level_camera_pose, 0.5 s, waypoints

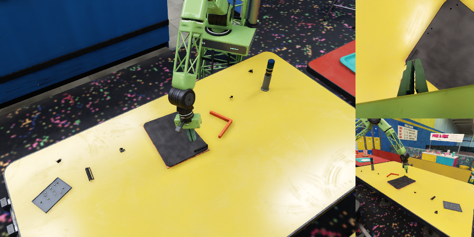R 40 1125 896, 20 96 -21, -95 25 20, 5. Base. Camera 1971, -2 73 68, 100 3 0
R510781474520596479405525520005 B500500500

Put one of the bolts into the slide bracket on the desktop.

R521787478510598485404505473000
